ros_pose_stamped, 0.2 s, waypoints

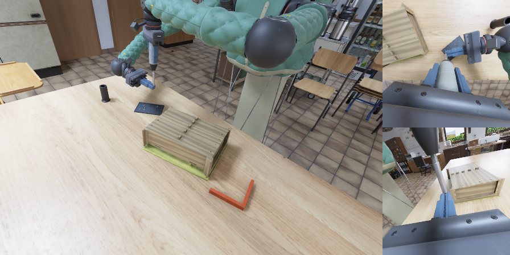R 675 -80 164, -46 86 -20, 88 47 0, 2. L 669 -70 306, 2 -1 -100, -2 -100 1, 37. Base. Camera 1028 725 621, -48 -61 -63, -83 55 9
right_pose: {position: {x: 0.6749, y: -0.0796, z: 0.1642}, orientation: {x: -0.396, y: -0.664, z: -0.326, w: 0.544}}
right_gripper: {position: 0.0016}
left_pose: {position: {x: 0.6692, y: -0.0701, z: 0.3064}, orientation: {x: 1.000, y: -0.010, z: 0.010, w: 0.004}}
left_gripper: {position: 0.0369}
base: {forward: 0.0000, left: 0.0000, turn_left: 0.000}

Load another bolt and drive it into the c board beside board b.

right_pose: {position: {x: 0.6757, y: -0.0788, z: 0.1653}, orientation: {x: -0.396, y: -0.662, z: -0.327, w: 0.546}}
right_gripper: {position: 0.0001}
left_pose: {position: {x: 0.6704, y: -0.0690, z: 0.3048}, orientation: {x: 0.998, y: 0.069, z: 0.010, w: 0.002}}
left_gripper: {position: 0.0269}
base: {forward: 0.0000, left: -0.0001, turn_left: 0.000}
